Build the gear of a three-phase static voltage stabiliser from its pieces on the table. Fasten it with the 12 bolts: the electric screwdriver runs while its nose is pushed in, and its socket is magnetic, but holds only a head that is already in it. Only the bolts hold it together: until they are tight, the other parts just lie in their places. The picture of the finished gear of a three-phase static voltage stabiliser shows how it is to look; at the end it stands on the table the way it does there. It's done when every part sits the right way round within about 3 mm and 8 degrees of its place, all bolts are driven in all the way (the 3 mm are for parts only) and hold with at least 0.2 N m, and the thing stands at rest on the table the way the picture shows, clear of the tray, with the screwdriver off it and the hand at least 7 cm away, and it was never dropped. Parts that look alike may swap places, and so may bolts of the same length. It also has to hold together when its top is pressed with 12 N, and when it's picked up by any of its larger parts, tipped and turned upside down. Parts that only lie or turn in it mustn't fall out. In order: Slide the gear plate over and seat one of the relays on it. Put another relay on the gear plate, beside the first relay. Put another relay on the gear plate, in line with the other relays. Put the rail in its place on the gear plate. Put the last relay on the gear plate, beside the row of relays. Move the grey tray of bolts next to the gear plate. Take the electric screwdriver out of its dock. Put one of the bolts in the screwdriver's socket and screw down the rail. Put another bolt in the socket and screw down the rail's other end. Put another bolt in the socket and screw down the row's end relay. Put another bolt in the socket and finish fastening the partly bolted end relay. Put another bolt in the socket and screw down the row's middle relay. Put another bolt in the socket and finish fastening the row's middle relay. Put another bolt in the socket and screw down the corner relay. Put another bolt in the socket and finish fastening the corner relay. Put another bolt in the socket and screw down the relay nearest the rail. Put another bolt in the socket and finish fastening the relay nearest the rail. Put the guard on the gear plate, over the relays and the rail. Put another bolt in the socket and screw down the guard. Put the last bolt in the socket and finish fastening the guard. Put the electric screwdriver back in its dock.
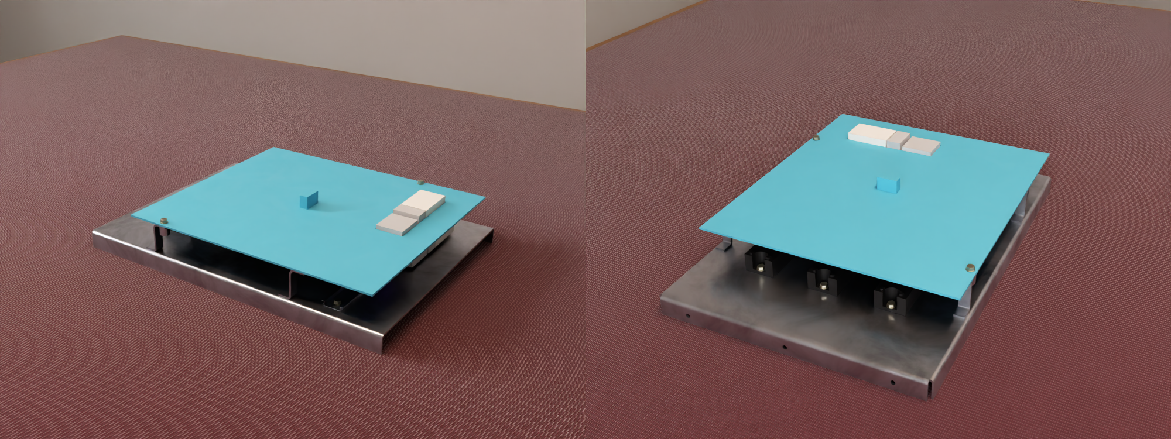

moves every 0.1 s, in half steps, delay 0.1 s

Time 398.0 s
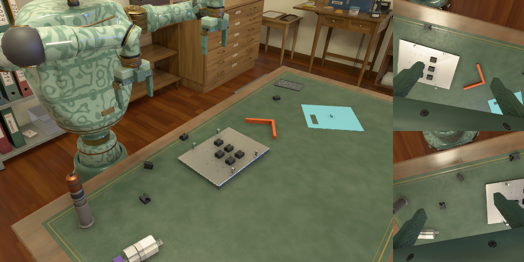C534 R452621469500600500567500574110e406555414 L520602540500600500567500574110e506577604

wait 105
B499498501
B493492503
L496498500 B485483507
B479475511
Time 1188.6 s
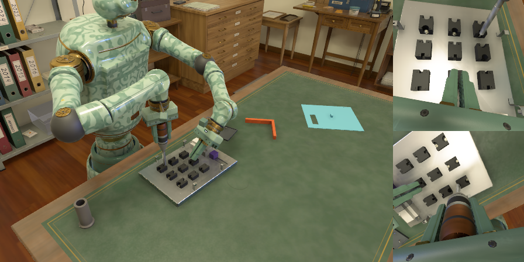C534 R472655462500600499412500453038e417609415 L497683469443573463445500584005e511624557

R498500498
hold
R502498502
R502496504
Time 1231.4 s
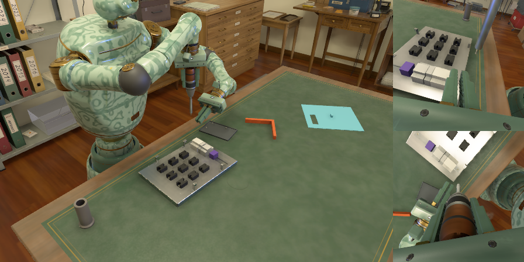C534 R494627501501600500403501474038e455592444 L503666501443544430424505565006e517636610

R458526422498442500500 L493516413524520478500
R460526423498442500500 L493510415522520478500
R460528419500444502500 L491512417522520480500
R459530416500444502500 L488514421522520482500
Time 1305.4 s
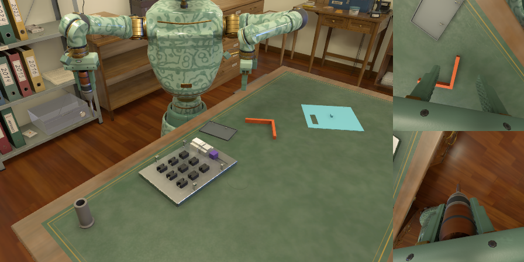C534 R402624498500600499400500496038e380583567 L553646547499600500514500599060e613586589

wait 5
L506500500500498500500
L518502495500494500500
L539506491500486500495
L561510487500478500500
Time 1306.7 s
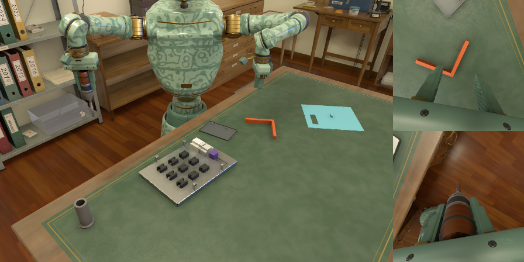C534 R402624498500600499400500496038e380583567 L574650542499600501489499599046e619591599

L586520479498468498497
L584518481500466498500
L585518487500464500500
L587520495500464500500
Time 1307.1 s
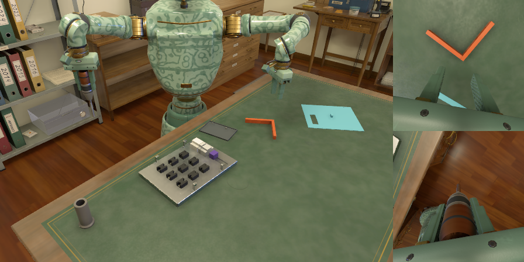C534 R402624498500600499400500496038e380583567 L592654537499600500464499593044e622595604

L590522499498464498500
L592524501498464498500
L592522505500462498503
L589518511500462498500e505504514
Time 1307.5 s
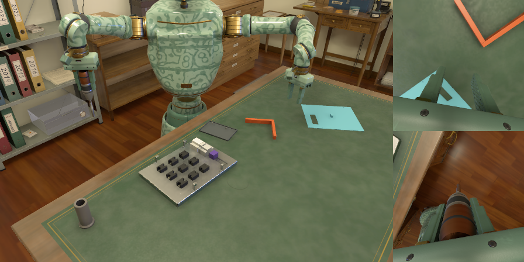C534 R402624499500600499400500496038e380583567 L613659536499600500439499579044e623598608

L585516515500462498500
L583516521500462498496
L582520529498462498500
L583522539498462500500
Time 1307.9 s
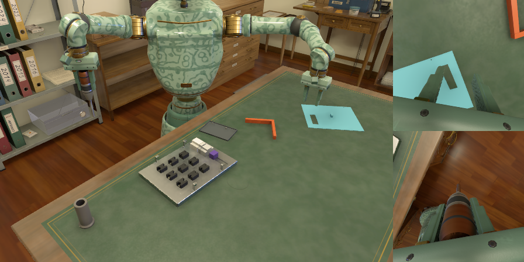C534 R402624499500600499400500496038e380583567 L632664540499600500419499558043e624600612

L585522547500462500500
L584522549500462498500
L581522547500464498500
L577520542500466498500
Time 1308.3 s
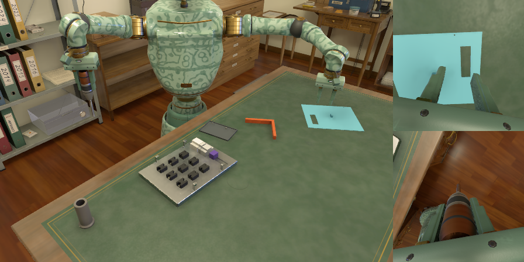C534 R402624499500600499400500496038e380583567 L651669549499600500405499532043e625603617

L562514533500472498500
L540508523500480500500
L519502512500490500500
L506500504
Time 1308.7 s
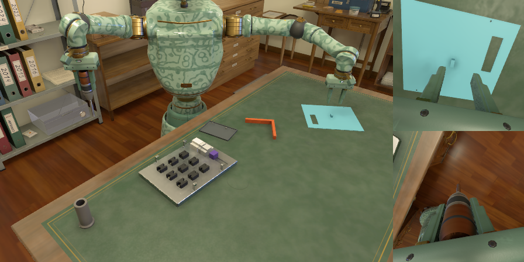C534 R402624499500600499400500496038e380583567 L662672556499600500401499513043e625604616

L500500500500500498500
hold
hold
L500498502
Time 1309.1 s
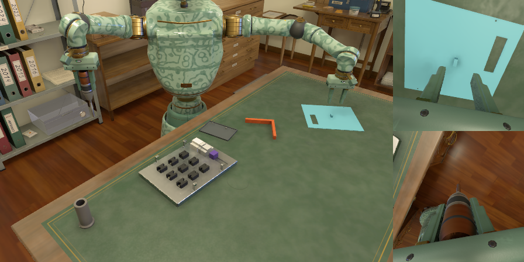C534 R402624498500600499400500496038e380583567 L663672556500600500401500513043e625604616

hold
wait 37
L500498500500500500496
L502504502
L504512504500500500490
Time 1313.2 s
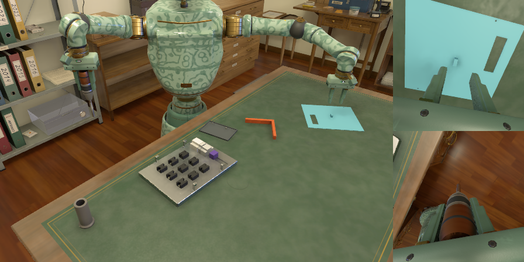C534 R402624499500600499400500496038e380583567 L663672556500600500401500513039e625604616

L505526506
L507544509
L507554509
L505556506
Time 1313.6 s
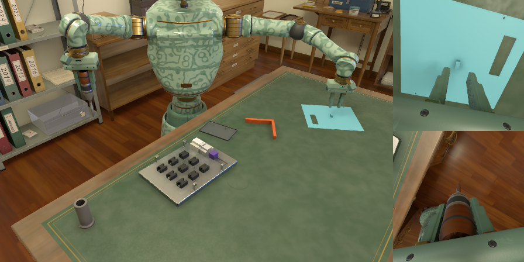C534 R402624499500600499400500496038e380583567 L664681557500600501401500513028e625606614

L502548504
L500538502498500500503
L498526502
L500516502498500500495
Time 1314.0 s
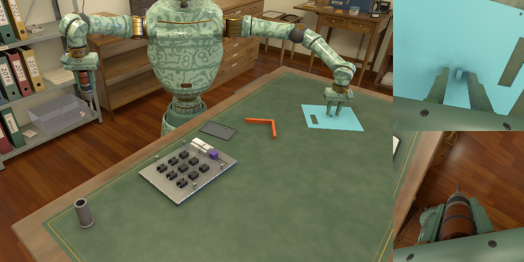C534 R402624498500600499400500496038e380583567 L664691557500600500401500513031e624608611

hold
L500500502
L500500502500500500469
hold
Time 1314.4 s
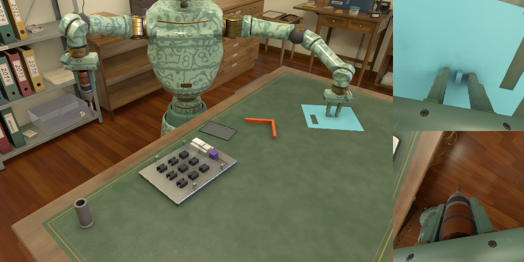C534 R402624499500600499400500496038e380583567 L664692557500600499401500513008e624609611

hold
hold
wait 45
L500494502
L500484502
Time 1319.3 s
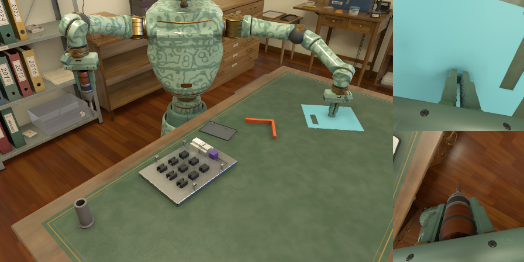C534 R402624499500600499400500496038e380583567 L664692557500600499401500513007e624609612

L500466500
L498446498
L498432498
L498426498
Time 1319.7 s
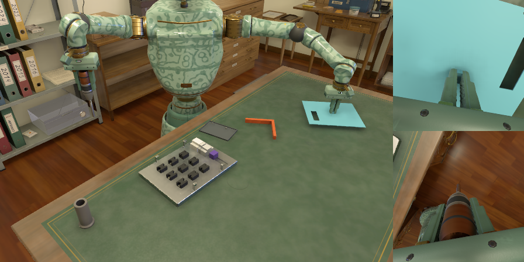C534 R402624498500600499400500496038e380583567 L664682557500600499401500513007e625606615

L490432499
L470440498
L448452498
L430462496
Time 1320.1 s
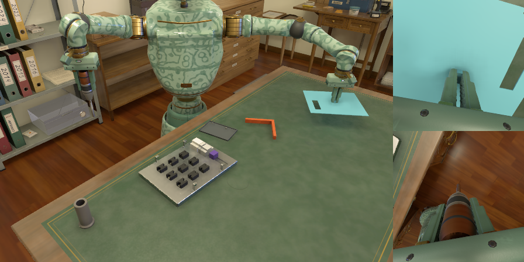C534 R402624498500600500400500496038e381583567 L660668556500600499401500513007e626604622

L420474496
L412480493
L408482493
L404482492
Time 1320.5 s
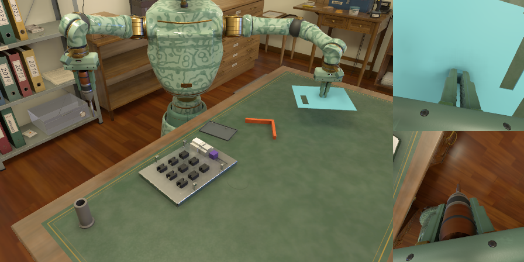C534 R402624498500600500400500496038e381583567 L642663555500600499401500513007e627605627

L402484492
L400486492
L400486492
L400486490
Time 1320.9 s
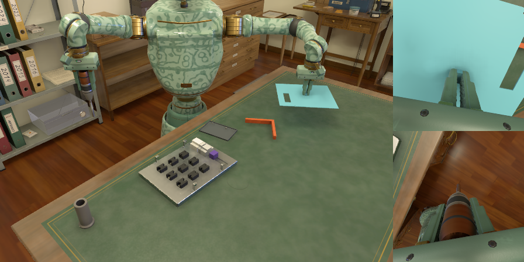C534 R402624498500600499400500496038e381583567 L621659554500600500401501513007e627604626

L400484490
L402484492e497482464
L404484492
L404486494e492476453
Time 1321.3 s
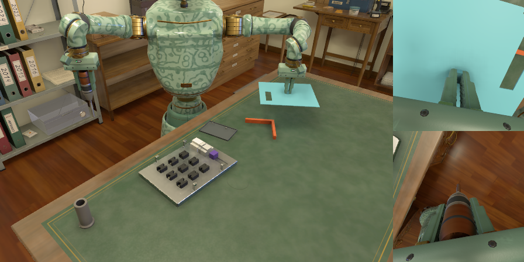C534 R402624498500600499400500496038e381582567 L599656551500600500401500513007e626601618

Re498508498 L404488496
L406484494e486472445
L406484494
L404480494
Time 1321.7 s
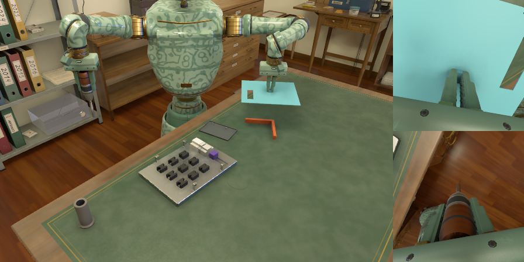C534 R402624498500600499400500496038e381582567 L579652550500600500401500513007e622595606

L406490494e470476429
L410494491
L424496494
L446496500
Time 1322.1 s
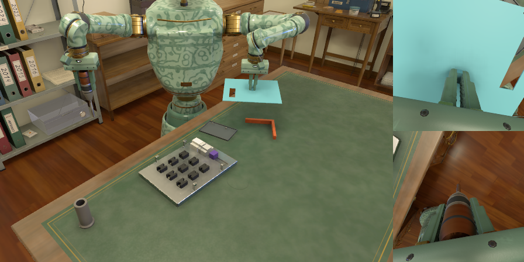C534 R402624498500600500400500496038e381583567 L559651548500600500401500513007e615591592

L468498501
L486498501
hold
hold
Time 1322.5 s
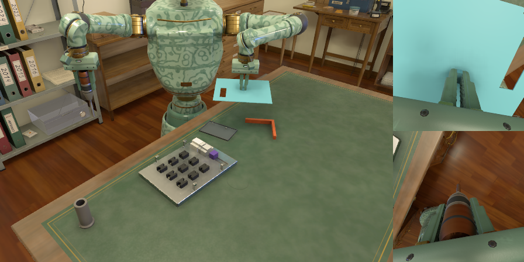C534 R402624498500600499400500496038e381583567 L553650548500600500401500513007e614591589

hold
hold
B501498502
B505494507
B509489514
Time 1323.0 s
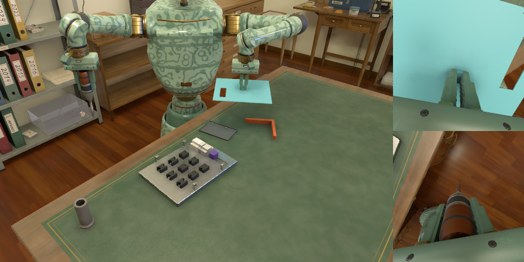C534 R402624497500600499400500495038e380583565 L553650548500600500401500512007e613591589

L498500498 B512484520
B516480525
B519477529
B520475532
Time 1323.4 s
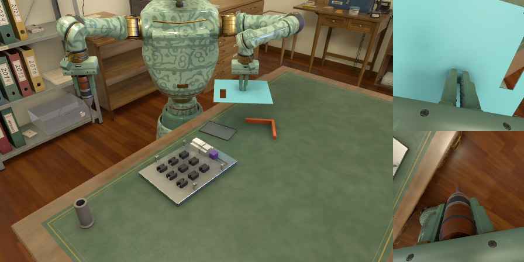C534 R406624484500600499401500488038e379583550 L553650546500600500400500504007e609591591

B521474533
B522473533
B521474531
B518477528
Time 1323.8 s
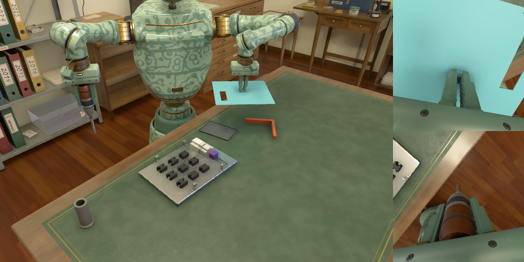C534 R412624466500600500402500478038e379583530 L552650543500600500400500494007e604591594

B515481525
B512484520
B509489513
B505494507
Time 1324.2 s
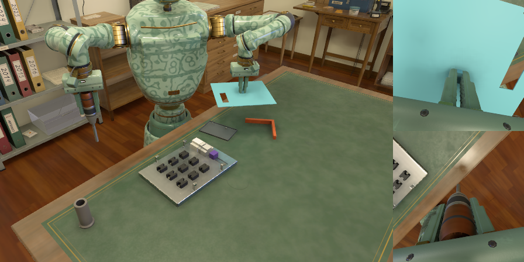C534 R417624456500600500404500472038e380583517 L552650541500600500401500488007e600591595

B503495505
B505489513
B510478524
B514469534
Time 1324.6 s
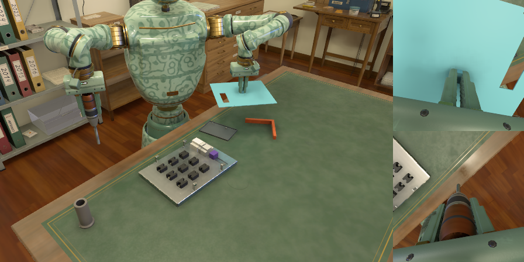C534 R420623451500600499405499468038e380583510 L551650542499600500401499484007e597591597

B517462541
B519459544
B520460545
B518463541
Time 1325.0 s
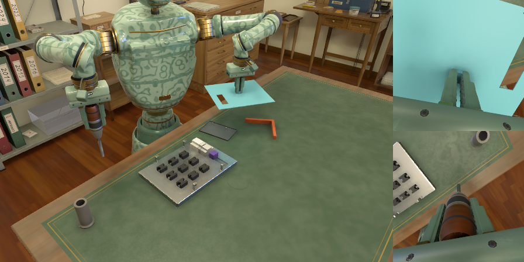C534 R429624433500600499410500456038e382583487 L547650540500600500404500471007e585591602

B514469534
B510477524
L500498504500500500500 B505488512
L502498504 B503491509
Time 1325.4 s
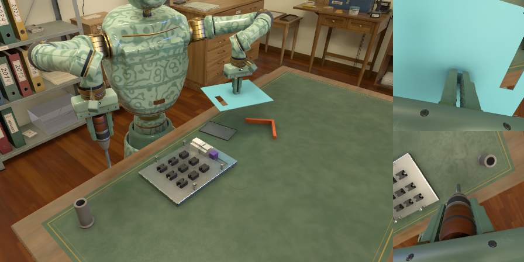C534 R435624423500600500414500449038e384583474 L545650539500600500407500464007e578591604

B503482517
B506468531
B509457542
B510451549
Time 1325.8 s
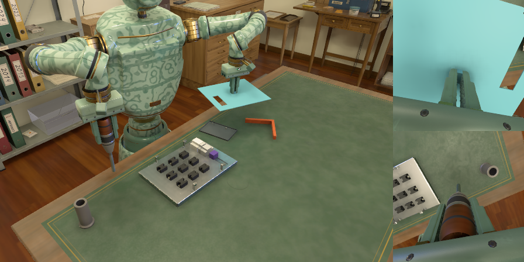C534 R441624415500600499419500442038e386583460 L540650541500600500410500456007e567591608

B511450551
B510453547
B507463536
B504476523
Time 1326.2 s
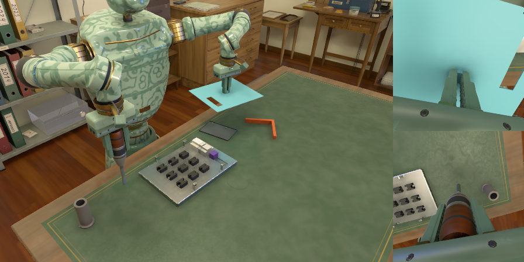C534 R452624403500600500428500431038e391583441 L532650541500600500417500444007e551591612

B502489511
B500489511
B498478522
B498466534
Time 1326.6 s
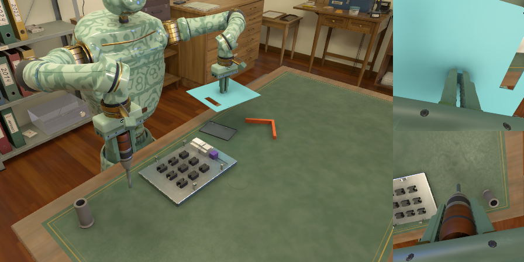C534 R457624401500600499432499427038e393583434 L530651543499600500420499439007e543591614

B498458542
B498454547
B498453548
B498457544
